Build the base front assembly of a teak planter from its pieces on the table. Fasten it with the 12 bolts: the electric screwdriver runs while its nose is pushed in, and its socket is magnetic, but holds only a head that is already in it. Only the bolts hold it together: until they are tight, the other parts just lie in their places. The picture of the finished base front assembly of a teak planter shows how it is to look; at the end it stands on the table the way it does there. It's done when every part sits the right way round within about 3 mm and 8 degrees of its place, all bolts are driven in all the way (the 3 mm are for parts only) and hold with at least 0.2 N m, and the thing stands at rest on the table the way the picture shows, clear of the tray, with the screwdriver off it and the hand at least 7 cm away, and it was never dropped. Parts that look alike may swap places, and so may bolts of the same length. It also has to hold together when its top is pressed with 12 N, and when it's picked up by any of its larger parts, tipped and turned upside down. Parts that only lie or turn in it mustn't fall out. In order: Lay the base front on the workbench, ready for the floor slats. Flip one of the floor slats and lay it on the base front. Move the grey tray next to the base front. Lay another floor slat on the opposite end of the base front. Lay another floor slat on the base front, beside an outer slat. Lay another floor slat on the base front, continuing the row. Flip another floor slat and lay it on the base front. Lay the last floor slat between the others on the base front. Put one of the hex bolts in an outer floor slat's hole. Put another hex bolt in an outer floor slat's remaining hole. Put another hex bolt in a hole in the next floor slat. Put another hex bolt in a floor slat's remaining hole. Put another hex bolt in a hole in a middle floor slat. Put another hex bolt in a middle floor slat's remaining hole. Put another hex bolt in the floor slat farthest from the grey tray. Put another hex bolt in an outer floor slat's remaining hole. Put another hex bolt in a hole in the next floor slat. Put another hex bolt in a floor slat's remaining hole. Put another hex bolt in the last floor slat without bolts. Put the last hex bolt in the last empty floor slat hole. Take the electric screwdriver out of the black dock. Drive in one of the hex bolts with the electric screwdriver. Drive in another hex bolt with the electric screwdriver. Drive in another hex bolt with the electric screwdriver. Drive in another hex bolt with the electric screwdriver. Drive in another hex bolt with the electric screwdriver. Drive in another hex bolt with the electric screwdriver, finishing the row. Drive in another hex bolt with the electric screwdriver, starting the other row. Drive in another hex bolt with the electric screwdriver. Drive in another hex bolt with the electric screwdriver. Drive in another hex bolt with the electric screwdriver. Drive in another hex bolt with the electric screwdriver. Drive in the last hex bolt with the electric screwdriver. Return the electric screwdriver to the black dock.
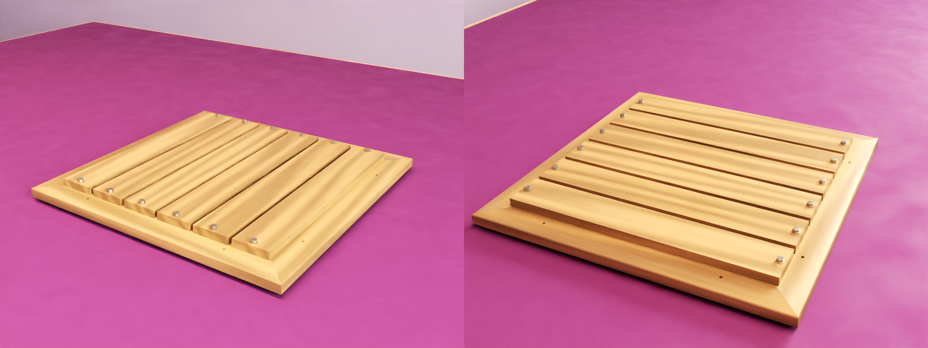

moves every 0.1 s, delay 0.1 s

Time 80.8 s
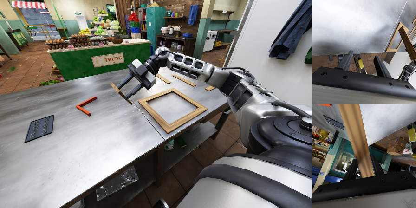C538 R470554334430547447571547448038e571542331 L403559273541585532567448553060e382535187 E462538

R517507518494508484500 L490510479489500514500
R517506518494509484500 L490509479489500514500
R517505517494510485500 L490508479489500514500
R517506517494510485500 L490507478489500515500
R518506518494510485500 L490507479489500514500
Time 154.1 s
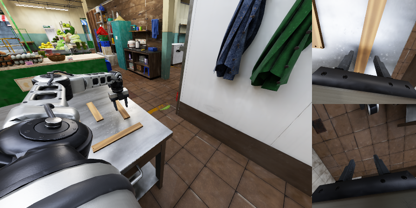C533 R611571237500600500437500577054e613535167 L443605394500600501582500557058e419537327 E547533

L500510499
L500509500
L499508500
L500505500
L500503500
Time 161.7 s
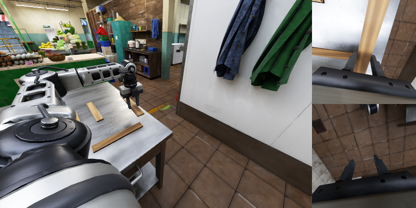C533 R611571237500600500437500577054e613535167 L473585370500600501582500557038e417534325 E547533

L540488469499500500500
L540488469
L540488469
L540488469e525505516
L540488469
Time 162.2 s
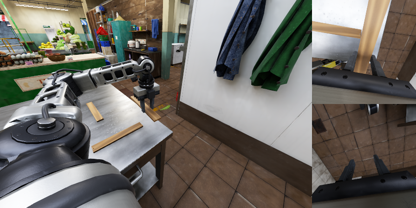C533 R611571237500600500437500577054e613535167 L492579355500600500582500557038e424537330 E547533

L540487470
L539487470
L536488472
L533490475e533498511
L524493482
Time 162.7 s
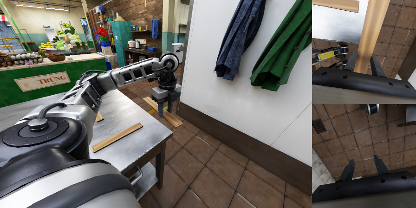C533 R611571237500600500436500577054e613535167 L514573338499600500582500557038e446539340 E547533

L514495489e513493503
Re500499500 L506498495
Le500497500
Re500504501
hold
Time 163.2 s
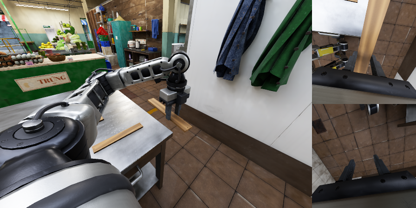C533 R611573237500600500437500577054e613536167 L518573335500600500582500557038e450540341 E547533

hold
hold
hold
R500500501 L498499501 B500500505
R499500505500499500500 L495499501500499500500 B500500514
R498500511500497500500 L489500502500497499500 B500500523
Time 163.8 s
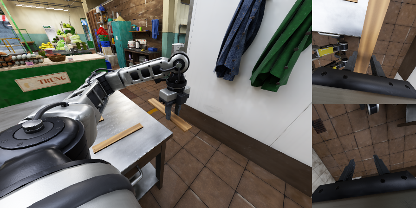C533 R611573237500600500436500577054e613536167 L518573335500600500582500557038e449539341 E547533

R497500515500496500500 L485501503500496500500 B500500532
R497500516500496500500 L484500503500496500500 B500500540
R497500516500496500500 L484499503500496500500 B500500549
R497500515500496500500 L484500502500496500500 B500500556
R496500515500496500500 L485500502500497500500 B500500562
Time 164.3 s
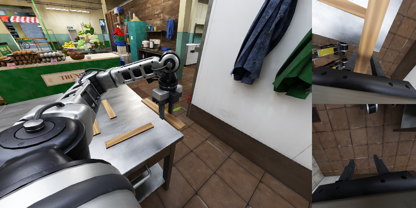C533 R610573244500600500432500573054e615537175 L511573336500600500578500562038e442539339 E547533

R496500513500497500500 L486500502500497500500 B500500568
R497500512500497499500 L488500501500497500500 B500500573
R497500510 L489500501500497501500 B500500577
R498500509500498500500 L491500501500498501500 B500500580
R498499507 L492500500500499500500 B500500582
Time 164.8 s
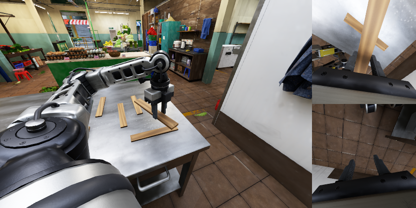C533 R608573252500600500428501569054e617537187 L503573337500600500574500567038e430538334 E547533

R498499505501498500500 L494499500500499500500 B500500583
R499500503 L496499500 B500500583
B500500582
R500500500 L501500500 B500500580
R500500498500501500500 L503500500 B500500577
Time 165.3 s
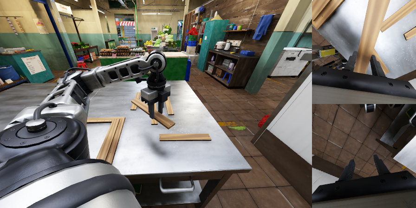C533 R607573254500600500426500567054e617537188 L501573337500600500573500568038e428537333 E547533

R501500495 L505500500500501500500 B500500573
R502500493500502500500 L507500499 B500500567
R503500491500502500500 L508500499500502500500 B500500561
R503500490500502500500 L510500499500503500500 B500500555
R503500488500503500500 L512500499500503500500 B500500547
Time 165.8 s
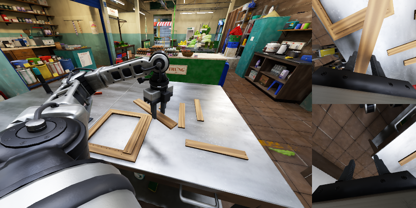C533 R608573250500600500428500569054e616537183 L504573337500600500575500566038e433538335 E547533

R503500487500504500500 L513499499500503500500 B500500539
R504500486500504500500 L515499498500503500500 B500500531
R503500485500503500500 L516500498500504500500 B500500522
R503500484500504500500 L516500498500504500500 B500500512
R503500483500504500500 L517500497500504500500
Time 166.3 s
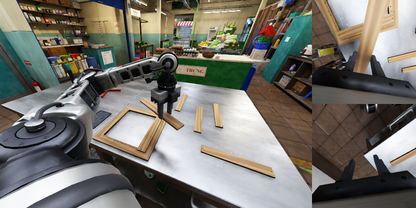C533 R610573243500600500432500574054e614537173 L512573336500600499579500561038e444539339 E547533

R503500484500504500500 L516500496501504500500
R502500488 L512500497501503500500
R501500494500501500500 L506499499
hold
R500500499 L501500500
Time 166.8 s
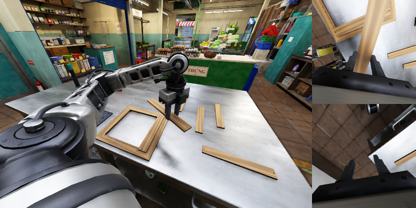C533 R611573237500600500436500577054e613537167 L518573335500600500582500558038e449540341 E547533

hold
hold
hold
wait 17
L498500501500501500500
L495500501500502500500
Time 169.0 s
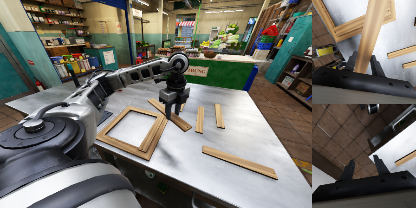C533 R611573237500600500436500577054e613537167 L518573335500600500582500557038e450540341 E547533

L486501503500505500500
L474502507500510500500
L464503510500515500500
L457504511500518500500
L454504512500519501500
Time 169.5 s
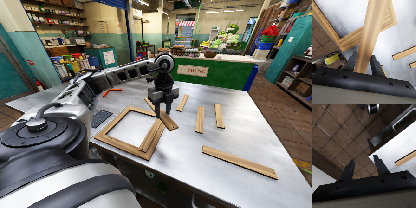C533 R611573237500600500436500577054e613537167 L506574338500600500591500542038e439539338 E547533

L453504513500519501500
L453504514500519500500
L453504514500519500500
L453504513500519501500
L453503514500519501500
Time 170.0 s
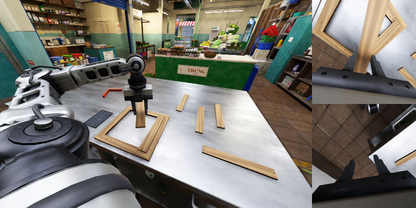C533 R611573237500600500436500577054e613537167 L478577346500600500600500505038e411531320 E547533

L452503514500520500500
L452504513500520500500e477490468
L454504512500519500500
L459504512500517500500
L467503510500514501500
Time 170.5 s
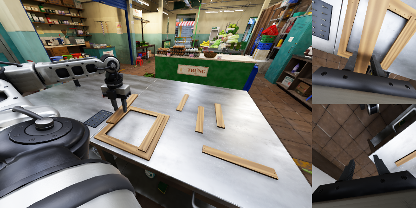C533 R611572237500600500436500577054e613537167 L454578353501600499596499471038e400525304 E547533

L479502506501509501500
L489501503501505501500
hold
L499500500500500500500
hold
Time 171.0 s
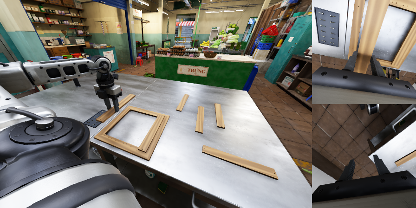C533 R611572237500600500436500577054e613537167 L448579354500600500593500462038e399524301 E547533

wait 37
L500501501
L500505501
L498512502
L496522503
L494530504e500503501
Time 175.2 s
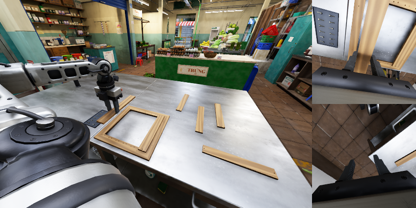C533 R611572237500600500436500577054e613537167 L447582355500600500593500462038e399524301 E547533

L493535505
L493536506
L493534506501500500500
L495527505
L497517503
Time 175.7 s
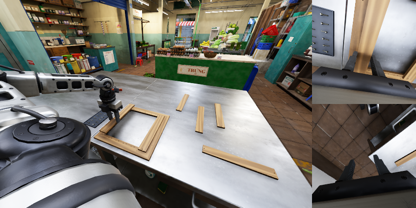C533 R611572237500600500436500577054e613537167 L444601358500600500593500462038e400525304 E547533

L498508501
hold
L500500500
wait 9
L500500500
L500501500500499500500
L500503500
L500505500
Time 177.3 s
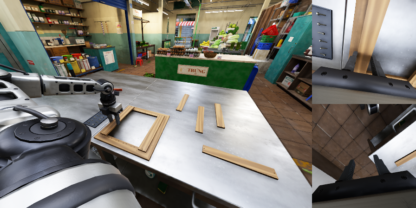C533 R611572237500600500436500577054e613537167 L443604358500600501593500463038e401525305 E547533

L501505500
hold
L500501500
hold
hold
hold
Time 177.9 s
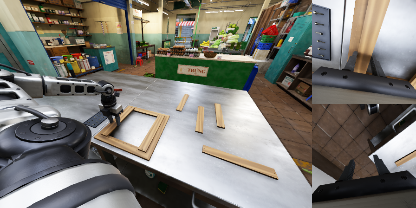C533 R611572237500600500436500577054e613537167 L443606359500600501593500463038e401525306 E547533

hold
Le503489502
hold
L500501500
hold
L500501500
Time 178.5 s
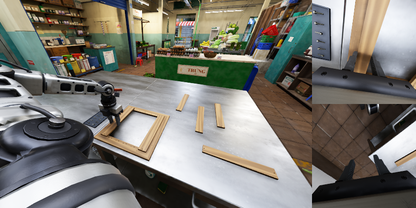C533 R611572237500600500436500577054e613537167 L443606358500600500593500463038e402522306 E547533

L500501500
hold
hold
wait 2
Le503492502
L500500500500500500516
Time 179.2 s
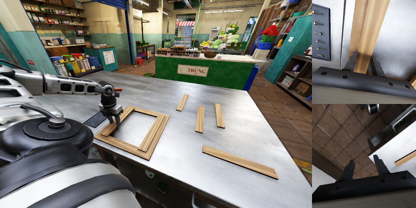C533 R611572237500600500436500577054e613537167 L443607358500600500593500463038e402522306 E547533

hold
hold
hold
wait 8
L500498500
L500493500
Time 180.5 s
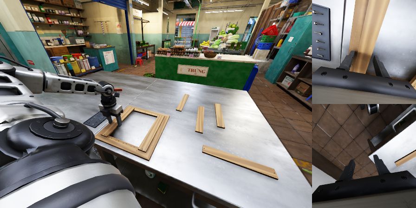C533 R611572237500600500436500577054e613537167 L443606358500600500593500463054e403520307 E547533

L501484500
L501475499
L504465496
L507459494
L508458493499501500500
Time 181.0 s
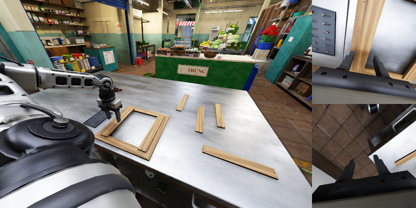C533 R611572237500600500436500577054e613537167 L444594357500600501593500463054e401517302 E547533

L508462494
L506474495
L504485497e498502499
L501494499
hold
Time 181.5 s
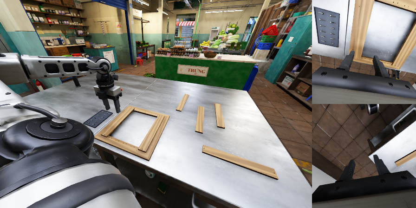C533 R611572237500600500436500577054e613537167 L447580355500600500593500462054e400517301 E547533

L500501500
hold
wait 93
L501500500500500500506
L504500502
L510501505501501499500
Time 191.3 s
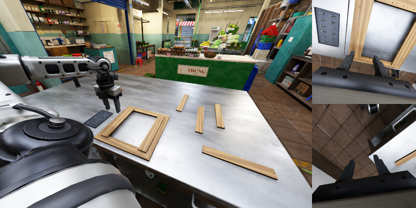C533 R611573237500600500436500577054e613537167 L448580355500600500593500462054e400518302 E547533

L522503510503501498500
L534505515504501498500
L543506519505501498500
L547507521506501497500
L549507522506501497500
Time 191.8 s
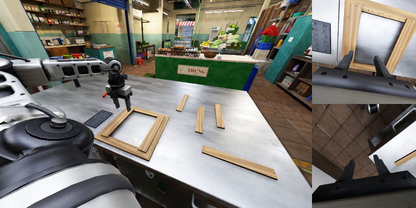C533 R611573237501600500436500577054e613537167 L464582362503600506592499461060e407525315 E547533

L549507522506501497500
L549507521506501497500
L549506521507501497500
L549505522507501497500
L549506523506501497500
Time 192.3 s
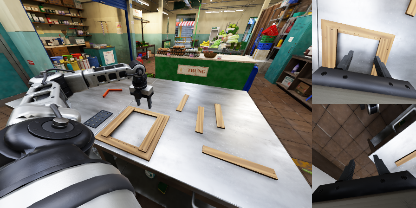C533 R611573237501600500436500577054e613537167 L487585373508598516591499459060e420537328 E547533

L549506523506501497500e540519519
L549507522507501497500
L548506522507501497500
L548507523507501497500
L548506523507502497500
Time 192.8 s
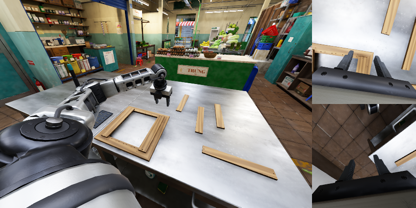C533 R611573237501600500436500577054e613537167 L516589386514595527590499457060e447549339 E547533

L547506522507502497500
L544505520506501497500
L539505517505501498500
L527504513504501499500
L515503508503500499500
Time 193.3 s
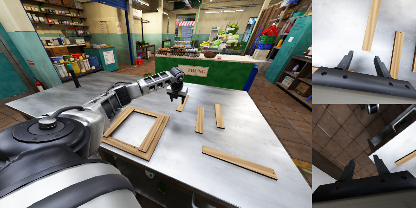C533 R611573237501600500436500577054e613537167 L537592395518592535590499455060e465552340 E547533

L505501504
hold
hold
hold
hold
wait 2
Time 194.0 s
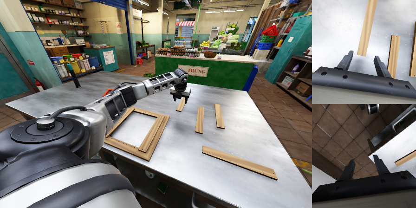C533 R611573237500600500436500577054e613537167 L541593398519591538590500455060e469552340 E547533

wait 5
L500501501
L501503502
L502507504
L503513506
L503518509
L504520510
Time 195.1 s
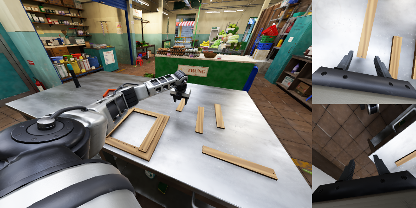C533 R611573237501600500436500577054e613537167 L542597400519591537590500455060e471553340 E547533

L504520510
L504519510
L503514508
L502508505
L501503502
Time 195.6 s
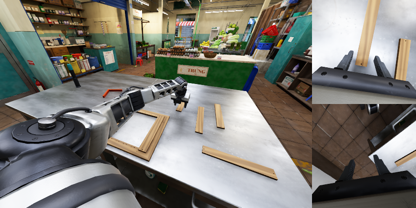C533 R611573237501600500436500577054e613537167 L544606405519591537590500455060e478555338 E547533

hold
L500500500
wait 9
L500502500
L500504500
L500506500
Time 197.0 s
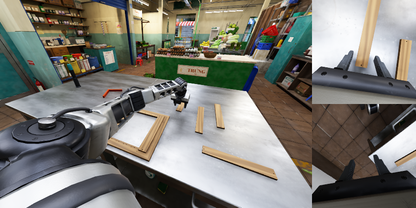C533 R611573237500600500436500577054e613537167 L544607405519591538590500455060e478556338 E547533

L500508501
L500509501
L500508500
L500506500
L500504500
